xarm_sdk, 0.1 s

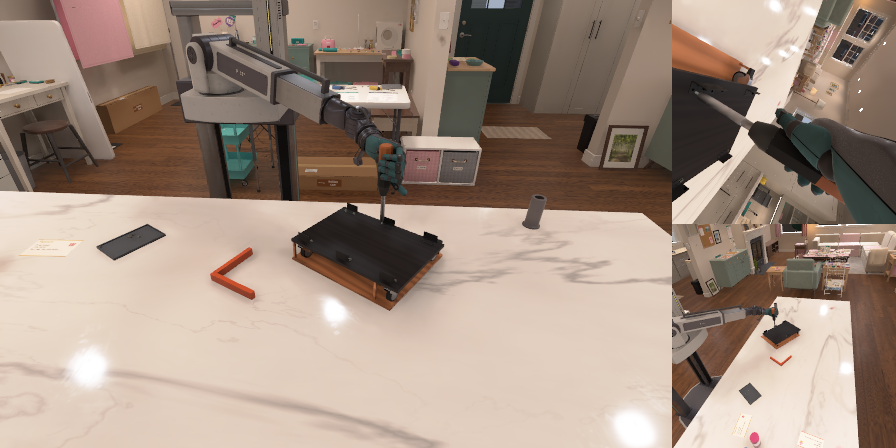R 623 585 210, 94 -20 -29, 18 98 -8, 0, tips 65 96 79, 21 41 87, 5 33 79, -11 32 74, -28 39 72. Base. Camera 1411 545 573, -85 -8 -52, -9 100 -1
arm.set_servo_cartesian([623.2, 584.7, 209.7, -165.1, 72.3, -176.2])
arm.set_gripper_position(0)
arm.move_thumb(65.4, 95.7, 78.5)
arm.move_index(21.0, 41.2, 86.6)
arm.move_middle(4.6, 33.2, 78.8)
arm.move_ring(-10.9, 31.6, 73.8)
arm.move_little(-27.9, 38.8, 71.6)
base.move(0.0, 0.0, 0.0)

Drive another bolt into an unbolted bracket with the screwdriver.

arm.set_servo_cartesian([622.8, 583.5, 205.2, -165.1, 72.1, -176.3])
arm.move_thumb(64.2, 95.5, 79.8)
arm.move_index(21.1, 39.2, 80.7)
arm.move_middle(4.7, 33.0, 72.2)
arm.move_ring(-10.8, 32.1, 68.9)
arm.move_little(-27.9, 38.3, 69.1)
